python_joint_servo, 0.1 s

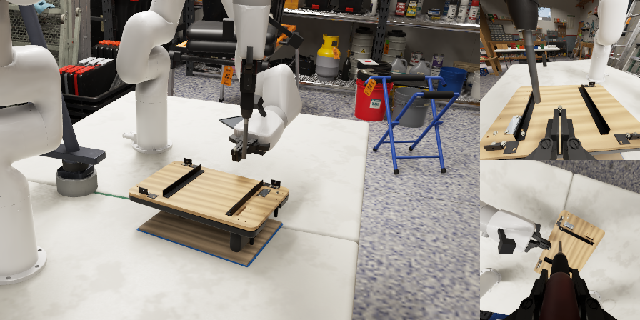R joints -30 7 74 95 -7 82 30, 434 -12 345, 1 0 -100, 26 -97 0, 33. L joints 11 20 -3 131 80 85 -151, 414 40 155, -25 -95 -18, -97 26 0, 2. Camera 670 -1010 610, -22 89 -40, 96 26 5
right.servo_j([-0.519, 0.117, 1.299, 1.666, -0.118, 1.434, 0.532])
right.gripper.move(0.033)
left.servo_j([0.196, 0.342, -0.048, 2.290, 1.393, 1.475, -2.634])
left.gripper.move(0.002)

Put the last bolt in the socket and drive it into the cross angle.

right.servo_j([-0.615, -0.122, 1.270, 1.710, 0.122, 1.468, 0.377])
right.gripper.move(0.000)
left.servo_j([0.205, 0.353, -0.039, 2.283, 1.406, 1.464, -2.636])
left.gripper.move(0.000)
